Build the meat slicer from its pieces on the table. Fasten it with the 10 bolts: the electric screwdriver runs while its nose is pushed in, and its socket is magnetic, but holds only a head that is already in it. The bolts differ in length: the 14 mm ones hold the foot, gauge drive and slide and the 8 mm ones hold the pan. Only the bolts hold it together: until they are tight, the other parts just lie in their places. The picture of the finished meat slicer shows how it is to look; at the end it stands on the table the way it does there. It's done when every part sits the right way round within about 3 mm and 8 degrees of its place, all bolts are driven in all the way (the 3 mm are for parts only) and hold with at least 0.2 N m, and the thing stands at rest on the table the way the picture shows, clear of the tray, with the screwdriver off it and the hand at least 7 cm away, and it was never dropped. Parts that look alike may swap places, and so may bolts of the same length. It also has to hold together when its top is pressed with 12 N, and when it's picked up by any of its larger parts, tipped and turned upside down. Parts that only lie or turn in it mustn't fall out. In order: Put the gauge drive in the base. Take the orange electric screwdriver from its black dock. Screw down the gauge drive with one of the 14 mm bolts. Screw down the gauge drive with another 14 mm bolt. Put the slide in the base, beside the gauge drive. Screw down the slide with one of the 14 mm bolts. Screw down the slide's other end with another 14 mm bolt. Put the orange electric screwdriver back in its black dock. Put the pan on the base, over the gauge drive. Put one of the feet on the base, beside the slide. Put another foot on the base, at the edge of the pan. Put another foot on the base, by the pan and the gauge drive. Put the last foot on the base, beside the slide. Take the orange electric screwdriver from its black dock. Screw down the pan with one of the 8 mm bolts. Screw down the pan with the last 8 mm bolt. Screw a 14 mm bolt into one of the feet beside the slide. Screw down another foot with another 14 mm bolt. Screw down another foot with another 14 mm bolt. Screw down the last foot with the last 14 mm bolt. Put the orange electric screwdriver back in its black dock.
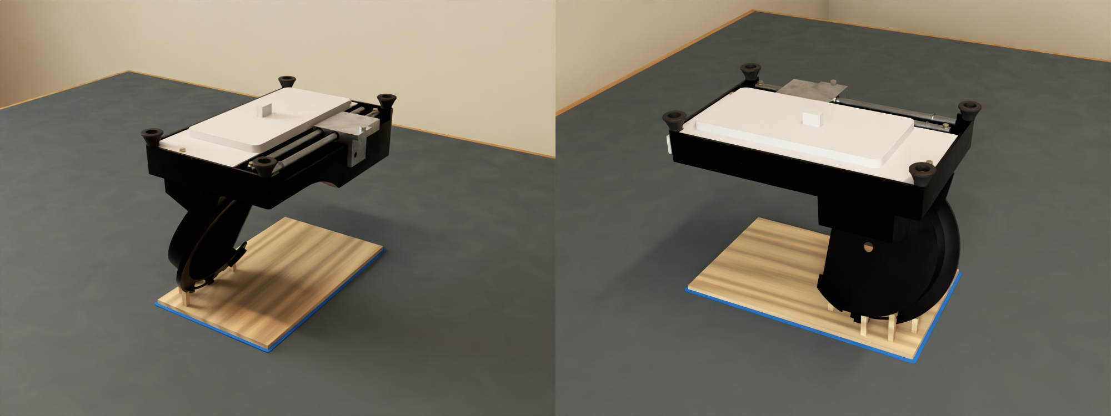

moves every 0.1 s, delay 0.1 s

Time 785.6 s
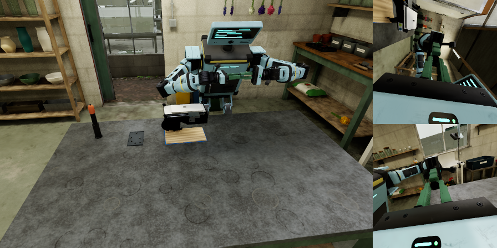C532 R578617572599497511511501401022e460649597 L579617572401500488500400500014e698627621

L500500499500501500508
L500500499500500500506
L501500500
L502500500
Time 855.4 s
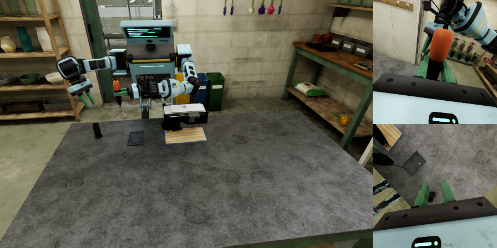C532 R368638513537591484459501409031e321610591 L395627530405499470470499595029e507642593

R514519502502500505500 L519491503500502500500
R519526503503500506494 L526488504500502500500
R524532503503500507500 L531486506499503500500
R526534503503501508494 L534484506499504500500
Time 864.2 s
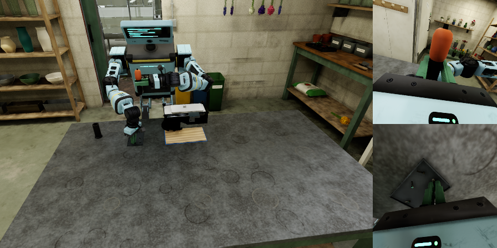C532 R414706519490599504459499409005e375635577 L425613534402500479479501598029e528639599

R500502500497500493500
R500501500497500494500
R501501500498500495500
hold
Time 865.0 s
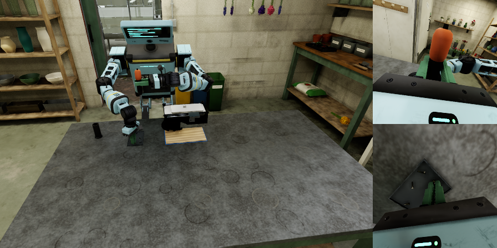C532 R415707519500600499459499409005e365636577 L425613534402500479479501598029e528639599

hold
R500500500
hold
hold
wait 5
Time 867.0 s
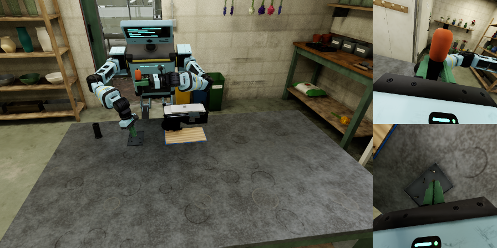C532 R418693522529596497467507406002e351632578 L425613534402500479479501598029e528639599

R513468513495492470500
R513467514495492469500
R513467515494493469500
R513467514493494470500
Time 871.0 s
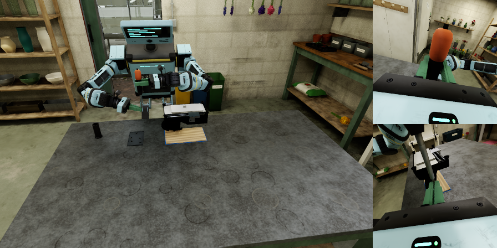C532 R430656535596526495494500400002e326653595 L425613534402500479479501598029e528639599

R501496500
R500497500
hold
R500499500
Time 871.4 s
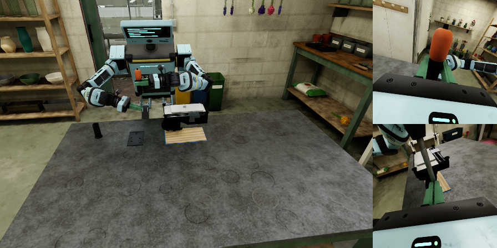C532 R431655535596527495494500400002e326651594 L425613534402499479479501598029e528639599

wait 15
R500498500
R500497500
R500496500
R500495501
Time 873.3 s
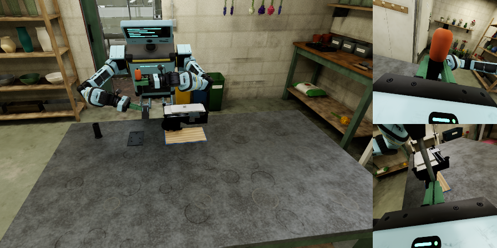C532 R431654535596528495494500400002e326651594 L425613534402499479479501598029e528639599

R500495501
hold
hold
hold
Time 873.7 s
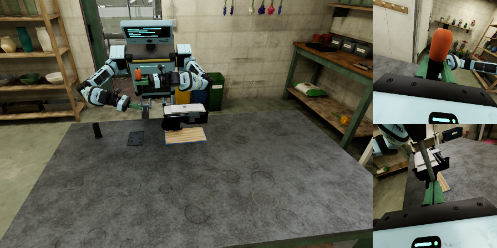C532 R431654535596528495494500400002e326651594 L425612534402499479479500598029e528639599

hold
hold
hold
hold
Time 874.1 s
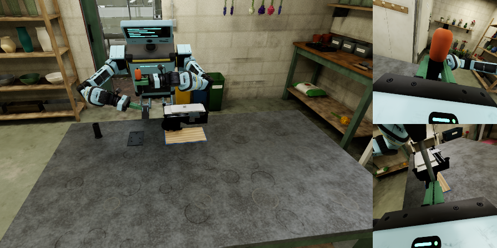C532 R431653535596528495494500400002e326651594 L425612534402499479479500598029e528639599

hold
hold
hold
R500501500
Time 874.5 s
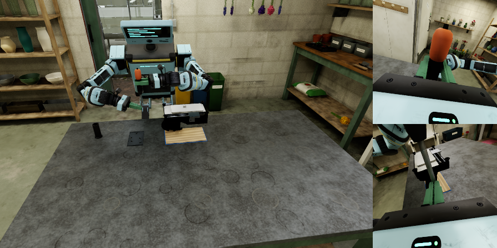C532 R431653535596528495494500400001e326651594 L425612534402499479479501598029e529639599

R500503500500500500514
R500502500500500500510
R501502500
R500504501
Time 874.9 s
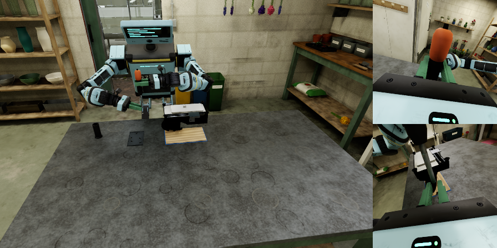C532 R431654535596528495494500400012e326651594 L425613534402500479479500598029e528639599

R499504500
R497504500
R494505500
R491506500
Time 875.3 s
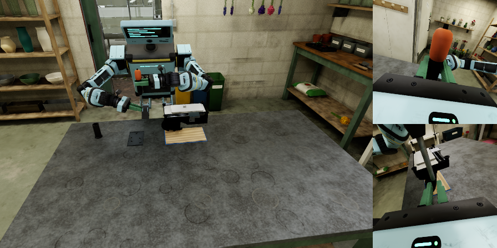C532 R430655535596528495494500400012e326652594 L425613534402500479479501598029e528639599

R490506500
R490504500
R492502500
hold
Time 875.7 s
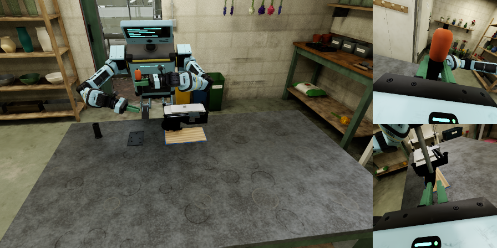C532 R426657535596528495494500400012e324653596 L425613534402500479479501598029e528639599

hold
hold
hold
hold
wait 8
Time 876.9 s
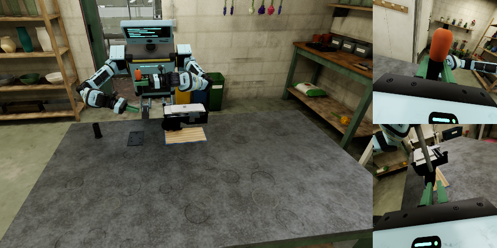C532 R425658535596528495494500400012e323653597 L425613534402500479479501598029e528639599

hold
R500500501500500500488
hold
hold
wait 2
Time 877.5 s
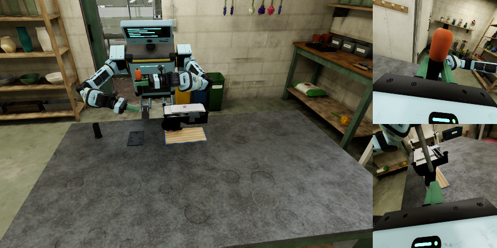C532 R425658536596528495494500400000e323653597 L425613534402500479479501598029e528639599

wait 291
L501500500
L501500500501500500500
L500499500
hold
hold
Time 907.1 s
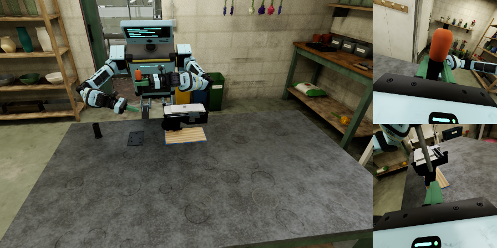C532 R425658536596528495494500400000e323653597 L425613534402500479479500598029e529639599

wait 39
L502499500
L506498499500499500500
L512497498500497500500
R500499500 L521495496500494500500
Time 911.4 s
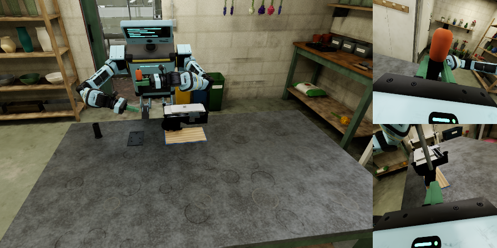C532 R425658536596528495494500400000e323653597 L427613534402500478478500598029e529639599

L530494495500492500500
L539492495500491500500
L544491494500489500500
L546490494500488500500
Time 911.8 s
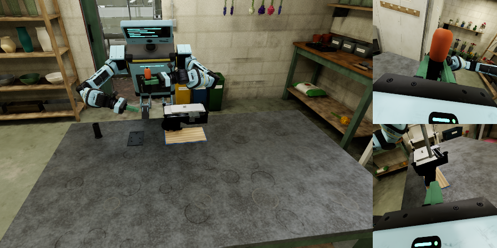C532 R425658535596528495494500400000e323653597 L442610531406500465465499594029e539637604

L545490494500489500500
L545489494500489500500e527486522
L544489495500489500500
R500500500 L544490494500489500500
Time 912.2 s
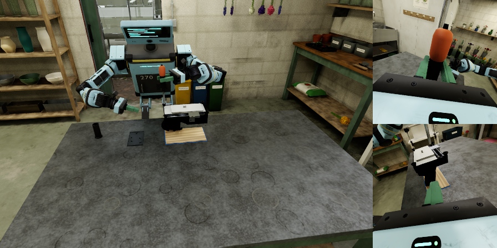C532 R425658535596528495494500400000e323653597 L462606529414500449449499586029e552632613

L543491494499489500500
L539492494500490500500
L531493495500492500500
L521494497500494500500
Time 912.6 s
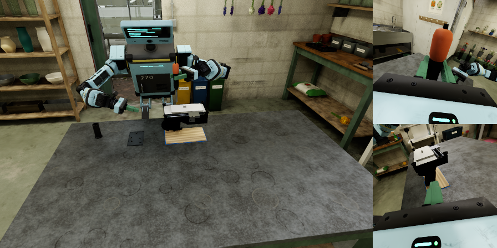C532 R425658535596528495494500400000e323653597 L481602526423500436436500577029e561627623

L513496498
L505498499500499500500
hold
L500499500
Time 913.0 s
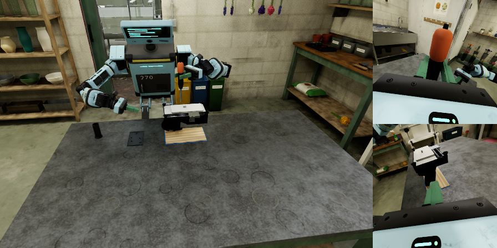C532 R425658535596528495494500400000e323653597 L485601525425500433433499575029e562626625

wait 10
R501501501501500501500
R502505502503501503500e498493498
R504509503506503507514
R506515505509505512509
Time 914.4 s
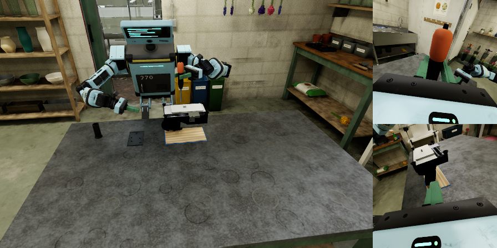C532 R426659536595530495494502400000e323651596 L485601525425500433433499575029e562626625

R509521507513506517500
R511526507516508521500
R512528508517510523500
R511529509516512524500
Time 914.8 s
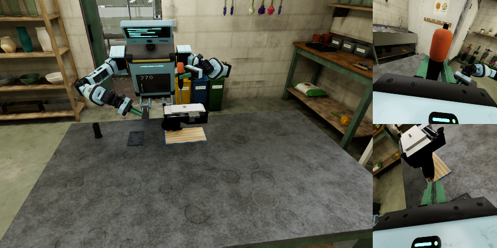C532 R430668538585553494482518403008e325643591 L485601525425500433433500575029e562626625

R510529509515514524500
R510528509514515524500
R510528509513516524500
R510528509511517524500
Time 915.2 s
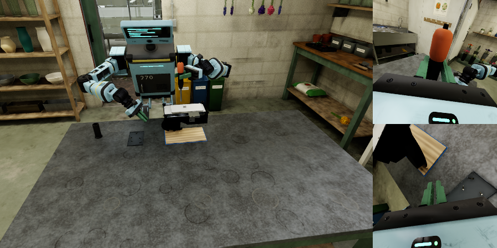C532 R435681542559580495455529416008e335633583 L485601525425500433433500575029e562626625

R509527509509518524500
R509526510508519524500
R508524509506518522500
R507520508504516520500
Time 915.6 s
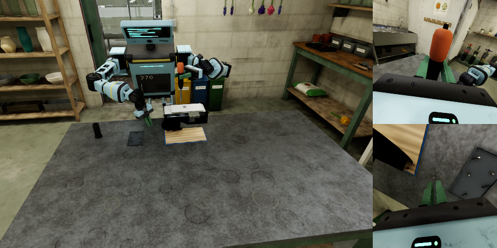C532 R439693546526596498425519436008e354629577 L485601525425500433433500575029e562626625

R506515506503513516500
R505510504501508511500
R502506503500505506500
R500502501500502502500
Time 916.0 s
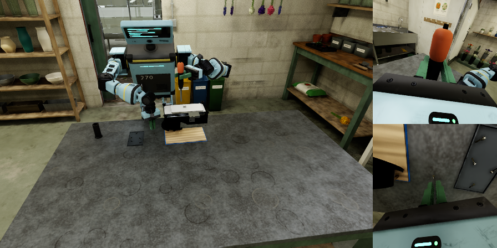C532 R442700548502600500412501453008e370629576 L485601525425500433433499575029e562626625

hold
hold
hold
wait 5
R500501500500501500500
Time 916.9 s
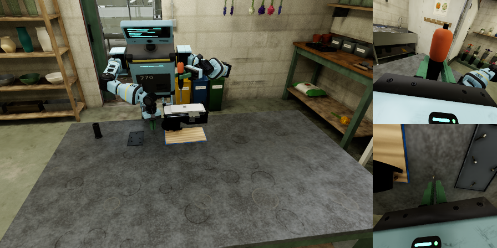C532 R442701549500600500411500454008e371629576 L485601525425500433433499575029e562626625

R501506500500504500500
R502512501501507500500
R501513501501507500500
R500511500500504500500
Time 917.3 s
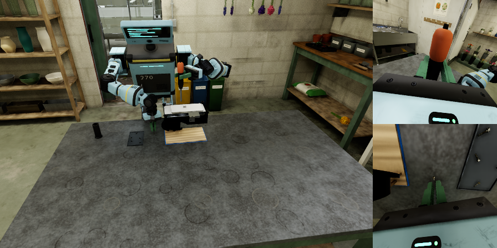C532 R442704549500600501408500461008e372631576 L485601525425500433433499575029e562626625

R500509501
R501506501
hold
R500501500
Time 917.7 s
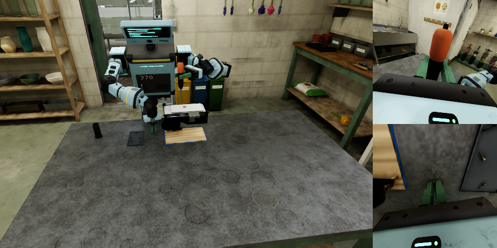C532 R442708549500600500407500463008e373633576 L485601525425500433433500575029e562626625

R500501500500501500503
R500501500500501500503
hold
R499500500500500500496
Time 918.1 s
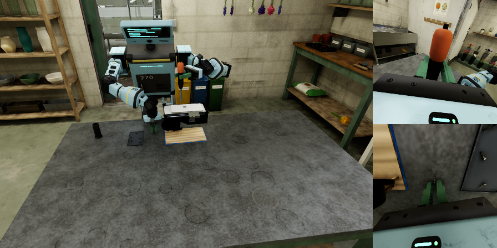C532 R442708549500600500407500463011e373633576 L485601525425500433433500575029e562626625

R499500499
R500500498
hold
hold
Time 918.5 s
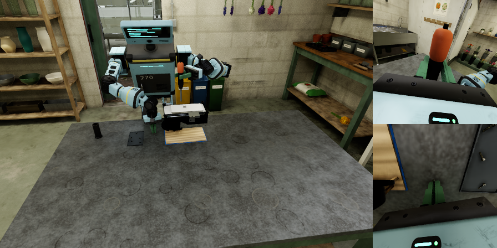C532 R442708549500600500407500463004e373633576 L485601525425500433433500575029e562626625

hold
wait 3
R500500500500500500495
hold
hold
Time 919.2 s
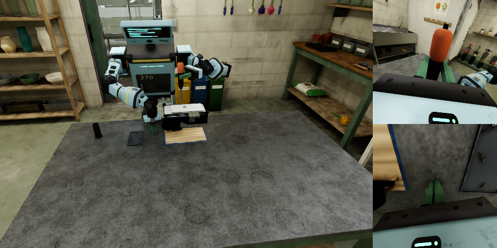C532 R442708549500600500407500463002e373633576 L485601525425500433433500575029e562626625

hold
hold
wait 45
R500499500 L497500501
R500496500 L492501502500502500500
